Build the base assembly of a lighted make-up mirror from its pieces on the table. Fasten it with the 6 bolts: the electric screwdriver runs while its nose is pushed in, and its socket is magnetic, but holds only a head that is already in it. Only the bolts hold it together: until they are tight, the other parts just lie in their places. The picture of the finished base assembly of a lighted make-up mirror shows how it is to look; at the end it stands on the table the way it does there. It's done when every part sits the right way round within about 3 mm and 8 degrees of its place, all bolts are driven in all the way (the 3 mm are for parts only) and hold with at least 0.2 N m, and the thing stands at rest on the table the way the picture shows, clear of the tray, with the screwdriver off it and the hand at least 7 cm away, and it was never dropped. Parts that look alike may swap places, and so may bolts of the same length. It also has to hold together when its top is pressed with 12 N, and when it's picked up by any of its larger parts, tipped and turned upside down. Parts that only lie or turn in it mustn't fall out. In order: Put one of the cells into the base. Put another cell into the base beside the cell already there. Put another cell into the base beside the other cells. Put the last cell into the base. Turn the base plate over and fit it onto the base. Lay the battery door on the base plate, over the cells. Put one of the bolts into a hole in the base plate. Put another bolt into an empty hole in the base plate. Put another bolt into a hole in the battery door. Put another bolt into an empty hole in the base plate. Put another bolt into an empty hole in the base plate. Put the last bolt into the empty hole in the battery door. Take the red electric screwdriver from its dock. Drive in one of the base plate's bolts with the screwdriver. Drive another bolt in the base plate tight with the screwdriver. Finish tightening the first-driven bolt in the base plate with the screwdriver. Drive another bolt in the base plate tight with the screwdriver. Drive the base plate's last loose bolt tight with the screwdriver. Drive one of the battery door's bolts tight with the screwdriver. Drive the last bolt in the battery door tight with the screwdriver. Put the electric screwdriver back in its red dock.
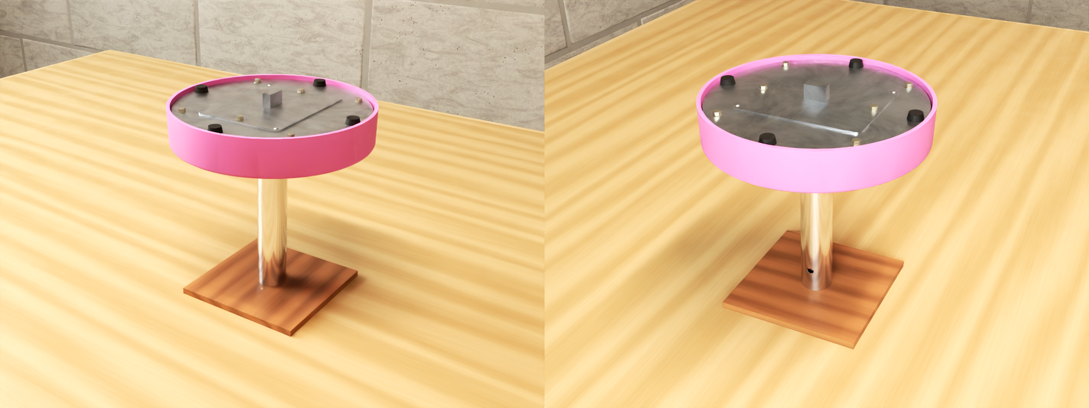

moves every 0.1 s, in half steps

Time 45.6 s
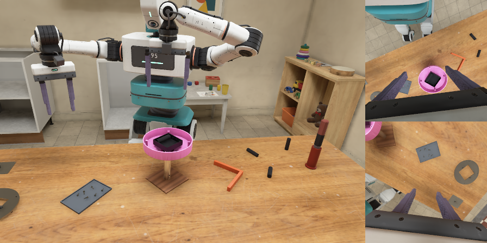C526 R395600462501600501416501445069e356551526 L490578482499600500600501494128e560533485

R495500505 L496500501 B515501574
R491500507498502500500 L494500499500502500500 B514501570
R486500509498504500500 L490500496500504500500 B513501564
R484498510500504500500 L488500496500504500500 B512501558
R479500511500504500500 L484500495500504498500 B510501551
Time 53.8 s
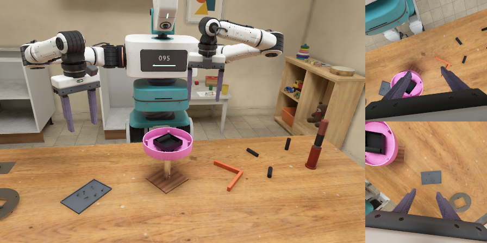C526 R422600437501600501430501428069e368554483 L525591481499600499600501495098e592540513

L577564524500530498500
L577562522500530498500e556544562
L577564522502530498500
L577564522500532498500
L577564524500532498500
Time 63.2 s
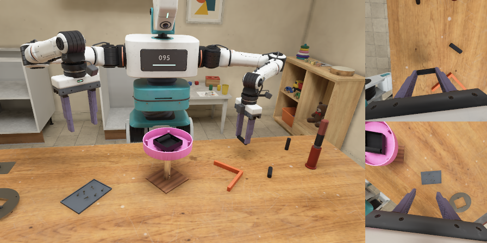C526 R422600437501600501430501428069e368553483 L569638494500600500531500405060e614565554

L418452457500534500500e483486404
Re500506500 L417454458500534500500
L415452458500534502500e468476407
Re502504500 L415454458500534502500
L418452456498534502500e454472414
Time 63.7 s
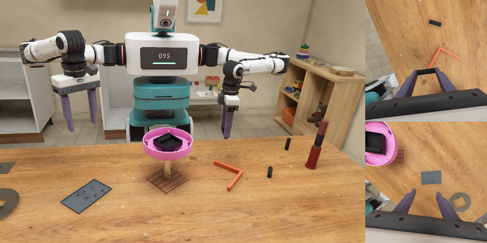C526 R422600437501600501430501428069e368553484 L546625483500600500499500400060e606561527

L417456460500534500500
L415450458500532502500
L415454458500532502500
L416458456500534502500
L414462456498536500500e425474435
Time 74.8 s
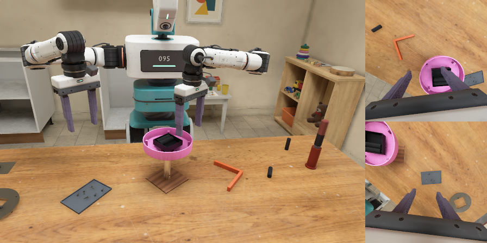C526 R422600437501600501430501428069e368554483 L512609456499600500435499424098e573553494

L600502511502490498500
L598508510500490500500
L600516511500490500500
L600518511502490498500
L598524510502490498500e553510553
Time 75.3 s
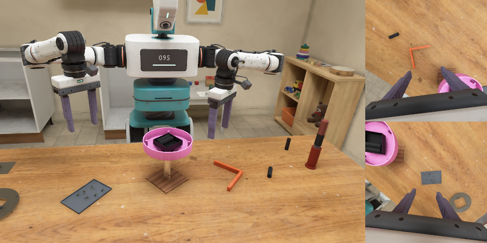C526 R422600437501600501430501428069e368554483 L539612459499600500443500418098e592556508

L594528509500490498500
L594536509500490498500
L590544508500490500500
L588548508500490500500
L584552509500490498500
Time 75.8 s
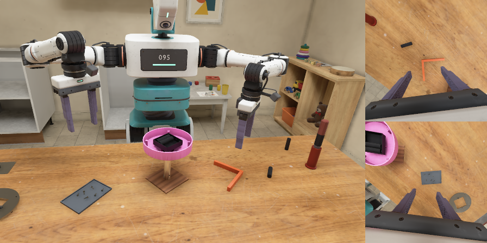C526 R422600437501600501430501428069e368553484 L564624461499600500451500413098e604561523

L582556509500490498500
L583558507500490500500
L583556507500490500500
L582556509498490498500
L578554508498490500500
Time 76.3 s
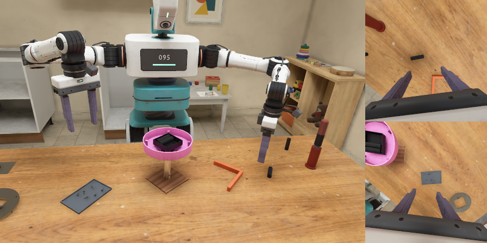C526 R422600437501600501430501428069e368553484 L587639463499600500460500409098e609567534

L572554506498490500500e509508523
L554552506
L532548503500496498500
L514542501
L502538498
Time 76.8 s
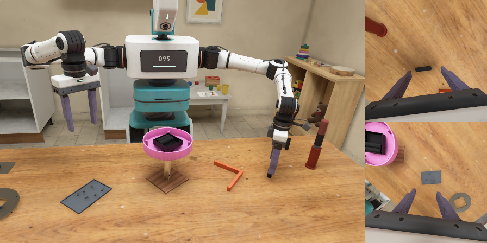C526 R422600437501600501430501428069e368554483 L597653464500600501464500407098e610570536

L500526500
hold
hold
hold
hold
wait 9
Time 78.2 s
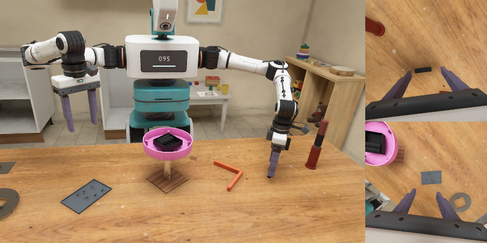C526 R422600437501600501430501428069e368554483 L597655464500600500464500407098e610571536

L501504504500500500484
L503508513500502502500
L504514517
L504518511
L501522504
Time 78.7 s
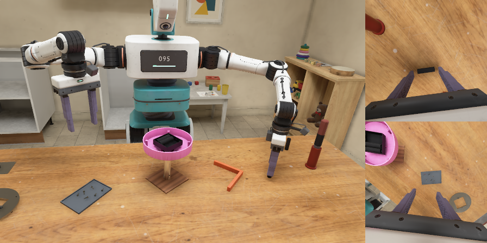C526 R422600437501600501430501428069e368554483 L598658467499600500463500407082e611572538

L500520500
L500514498
hold
L500502500
L500500500500502500460
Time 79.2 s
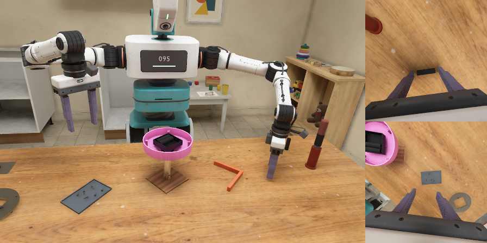C526 R422600437501600501430501428069e368554483 L598661467499600500463500407082e610573538

L500500500500502500460
L500500500500500500460
hold
L500500500500500500460
L500500500500500500490
L500500500500500500490
L500500500500500500490
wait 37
L500496500
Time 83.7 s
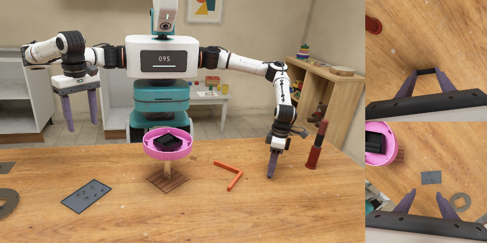C526 R422600437501600501430501428069e368554483 L598661467499600500463500407060e610573538

L500478500
L496458501
L480440497500502500500
L461432493500504500500
L439436490500506500500e494478480
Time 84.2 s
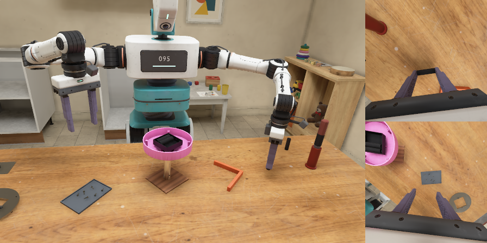C526 R422600437501600501430501428069e368554483 L593649466499600499461499408060e611570539

L423444488502508500500
L413448486502510500500
L410452488500510500500
L410450488500510500500
L412452488502510500500e476480451
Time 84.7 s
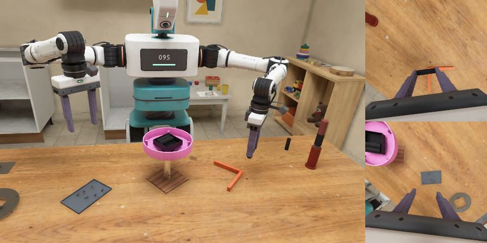C526 R422600437501600501430501428069e368553483 L570634463500600500453500412060e607566529

Re500502500 L411452486500510500500
L409454487500510500500e467480445
Re502508498 L410454488502510500500
L411450484500510502500e457470445
Re502508500 L411456486500510502500
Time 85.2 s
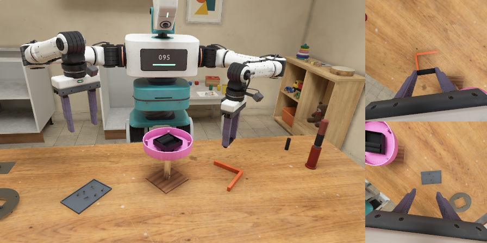C526 R422600437501600501430501428069e368555483 L546621460500600500445500417060e597560513

L409450483500510502500
L409456487500510500500
L409462487500510500500
L405464484500510502500
L403468484500510502500
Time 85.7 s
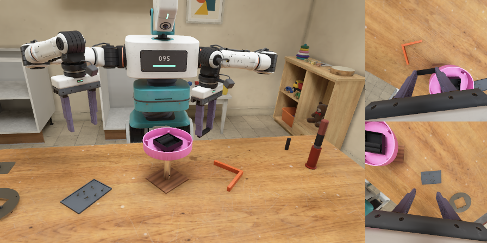C526 R422600437501600501430501428069e368554483 L521609456499600501437500422060e581554499

L403478484500510500500
L403488486500510500500e419484461
L409500485498508502500
L423510486498508502500
L449524490
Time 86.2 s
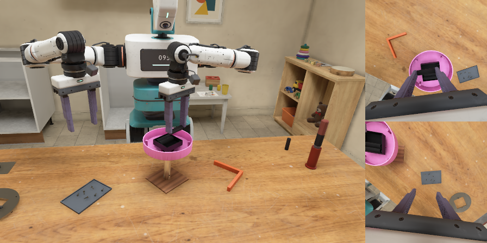C526 R422600437501600501430501428069e368553484 L496607452500600501431500428060e560551489

L473532494
L490534498
L498530500
L500518500500502500500
hold
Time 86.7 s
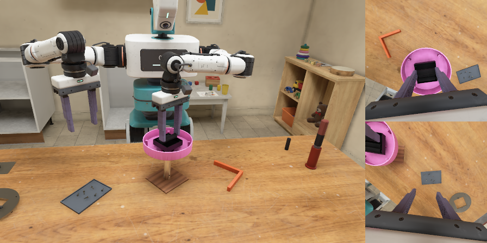C526 R422600437501600501430501428069e368553484 L492615451499600500430500429060e557555488

hold
hold
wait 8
L500502500498500502500
L500506502492498506500
L502510502492498508500
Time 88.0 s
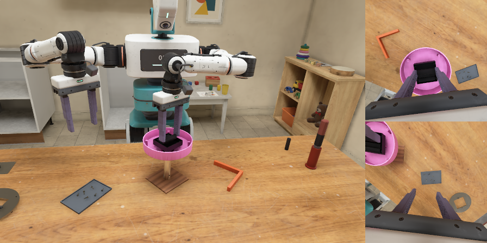C526 R422600437501600501430501428069e368553484 L492616451497600497430495429060e559556488

L502510502494500507500
L500508500
L502506500
hold
L502502502503500497500
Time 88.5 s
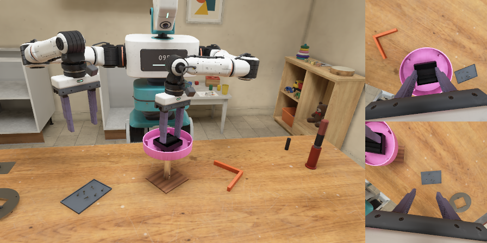C526 R422600437501600501430501428069e368553484 L493617451495600495430493429060e562557489

L502502502505500495500e486490497
L500502502506500493500
L502502502506500493500
L502502502505500495500
L502504500
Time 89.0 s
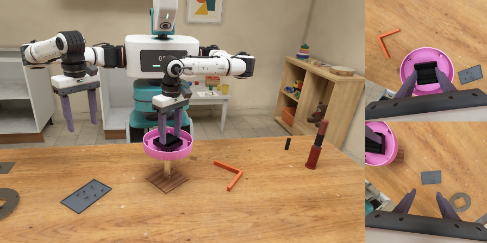C526 R422600437501600501430501428069e368554484 L492618452500600500430500429060e558556488

L502506500
L500508502
L500506502
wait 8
L502504502500500500514
L502504502500500500508
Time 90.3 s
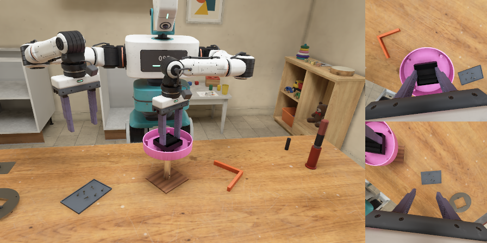C526 R422600437501600501430501428069e368554484 L493619452500600500430500429060e558556488

hold
L502506502
hold
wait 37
E512500
E537501
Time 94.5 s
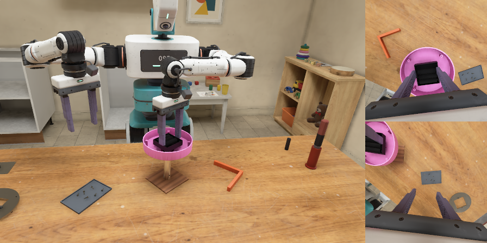C526 R422600437501600501430501428069e368554484 L493619452500600500430500428068e558556488

E564502
E579502
E572502
E547501
hold
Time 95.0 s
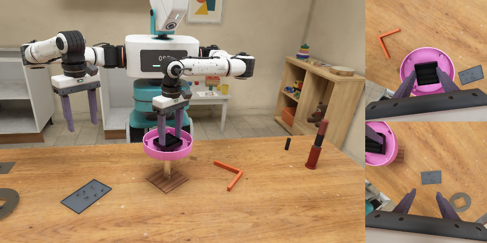C526 R422600437501600501430501428069e368554484 L493619452500600500430500428068e558556488

hold
hold
hold
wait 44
L500492500
L502472501500500500480
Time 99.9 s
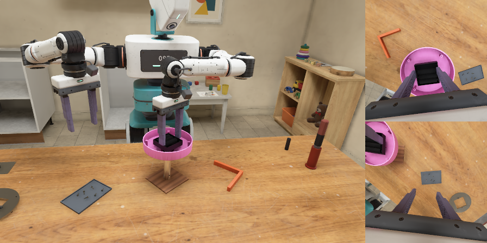C526 R422600437501600501430501428069e368554484 L493618452500600500430500429068e558556488

L520456509501494498500
L548454521503484495500
L574468530506478492500
L589488537507474490500e564488527
L595500542507470490500
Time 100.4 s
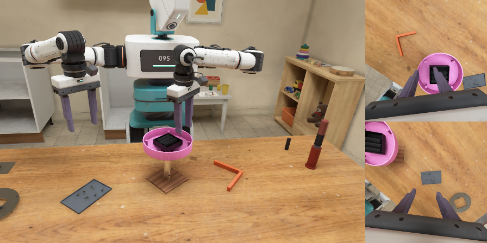C526 R422600437501600501430501428069e368553484 L507609458505600503442506419048e569551492

L596506545508470488500e567490537
L597512543506470487500e561478542
L595514542506470487500
L595518542506472487500
L595522542506472485500e554504545
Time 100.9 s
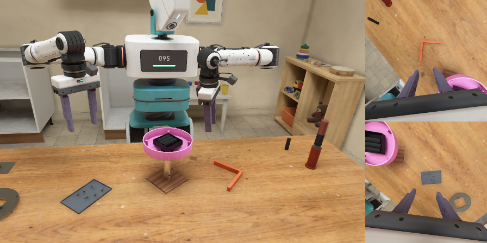C526 R422600437501600501430501428069e368554484 L533612469513599511468515406048e587550504

L594526543506470485500
L594526541503470485500
L594528541503472485500
L591530541503474485500
L591530541501472484500e538510551
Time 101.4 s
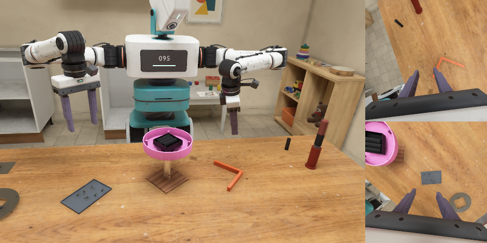C526 R422600437501600501430501428069e368554484 L559620481522596519497520402048e600553518

L592528539501472484500
L592528539500472483500
L591528541500474483500
L592526539500474483500
L592526539498474482500
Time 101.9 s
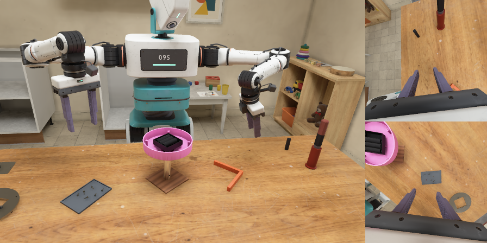C526 R422600437501600501430501428069e368553484 L584628492530592526526518405048e609557534

L592528539498474482500
L591530541499474480500
L592530539498474479500
L592528539496476481500
L589526540496476481500
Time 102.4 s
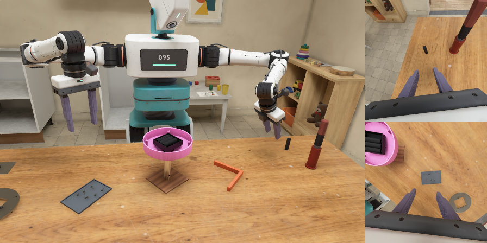C526 R422600437501600501430501428069e368553484 L609636503539586532551509414048e613562548

L587528539496476481500
L574532534496482485500
L555536529497490491500
L537536521
L523532516499500497500
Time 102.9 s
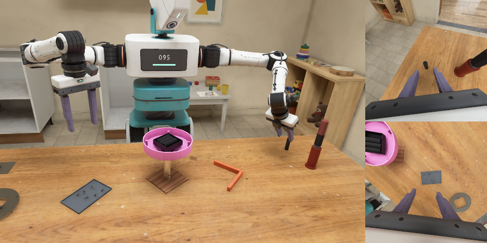C526 R422600437501600501430501428069e368553484 L627645511544582536563501422048e615565556

L512520511
L505508503
hold
hold
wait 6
L500502500
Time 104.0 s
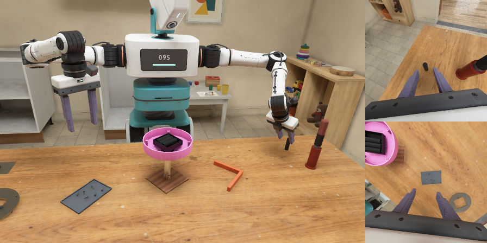C526 R422600437501600501430501428069e368553484 L629648512544582536563500422048e615565557

L504514505
L509526511
L514532515500498500500
L518532513
L516528511
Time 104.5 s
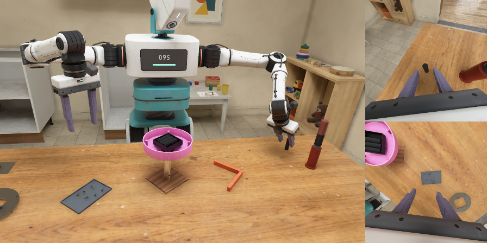C526 R422600437501600501430501428069e368553484 L632654515544582536564500423048e615566557

L510522510
L505512506
hold
hold
L498498499500500500460
L498500499500500500460
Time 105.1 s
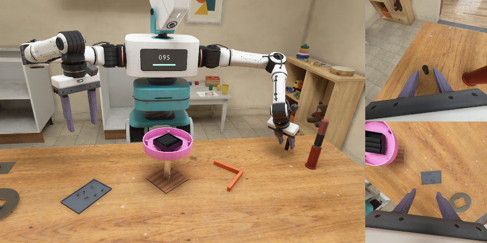C526 R422600437501600501430501428069e368553484 L633657516544582536564500423048e615567558

L500500500500500500460
L500500500
L500500500500500500467
hold
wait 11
L500500500498500499500
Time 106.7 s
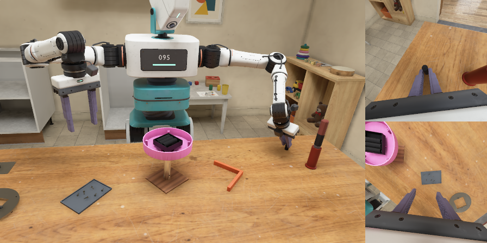C526 R422600437501600501430501428069e368553484 L633657516544582536563500423016e615567557

L501496498490490493500
L501492498481480485500
L504488498475472480500
L504488498472468478500
L501490498469466478500
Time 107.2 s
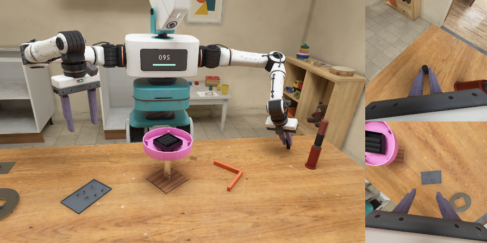C526 R422600437501600501430501428069e368553484 L634655515550581530577474442016e615566561

L501492498467468477500
L503494499467468477500
L502496501468466480500
L502496501467466482500
L502498501465468480500
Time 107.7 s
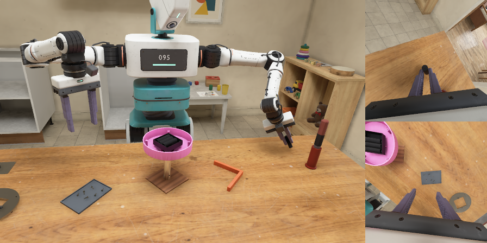C526 R422600437501600501430501428069e368553484 L635653515558579521582445481016e615566566

L502500501465468480500
L499502502464468482500
L501502503463468484500
L501502503463468484500
L501502503461470485500
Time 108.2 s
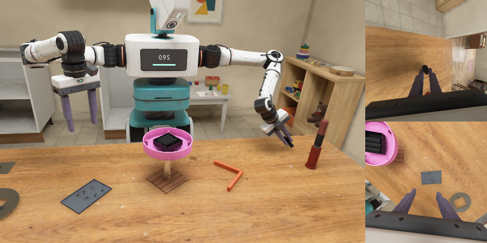C526 R422600437501600501430501428069e368553484 L635653515566574512570434526016e614566569

L501504503460470484500
L501504503459470486500
L501504503460470487500
L502504501459472489500
L502504501458472488500
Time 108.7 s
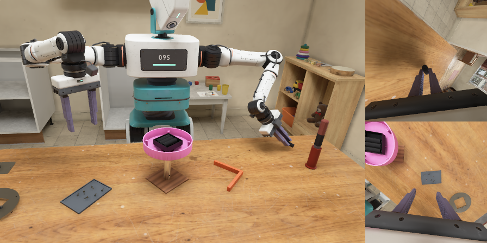C526 R422600437501600501430501428069e368553484 L636654516573569504549444567016e614567570

L501506503456472489500
L499506502458474490500
L502506501457474492500
L502508501455474491500
L500512500455474491500
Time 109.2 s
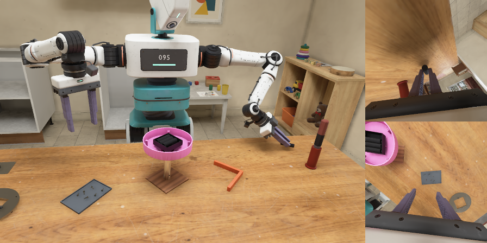C526 R422600437501600501430501428069e368553484 L636656517579561496524475594016e614567570

L500512500456476494500
L503512499462480495500
L501510498471486497500
L498506499485492497500
hold
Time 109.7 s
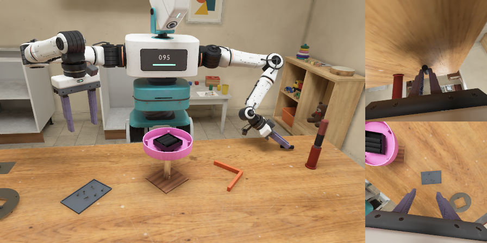C526 R422600437501600501430501428069e368553484 L636658516582557491510500599016e614570567

L500500500
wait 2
L500502500
L500506500499500502500
L502508501
L502508501
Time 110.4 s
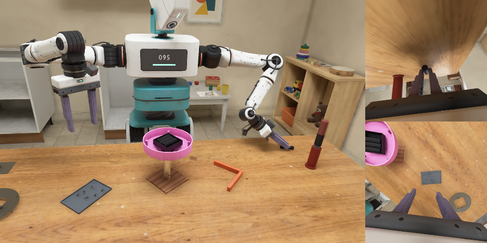C526 R422600437501600501430501428069e368553484 L636659517582557491510500599016e614570567

L500506500
hold
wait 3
L500502500499500502514
hold
hold
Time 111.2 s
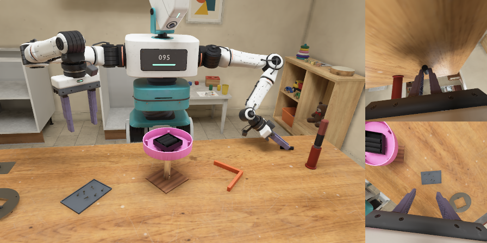C526 R422600437501600501430501428069e368553484 L636660517582557491510501599016e614570567

hold
hold
hold
hold
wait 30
L500486500503502502500
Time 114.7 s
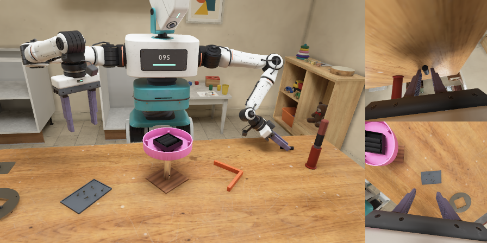C526 R422600437501600501430501428069e368553484 L636660517581557491510501599030e614570567

L502468501506504502540
L503462499516512509540
L503470499529522518540
L504478498535528524540
L504486498535530524533
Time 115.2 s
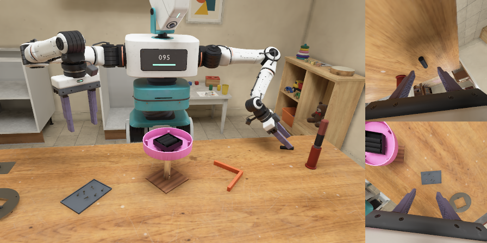C526 R422600437501600501430501428069e368553484 L637652516572569492526484595083e613563579

L503490499533532523500
L503490499532534524500
L503492499530536523500
L503494499527538524500
L503494499526540523500
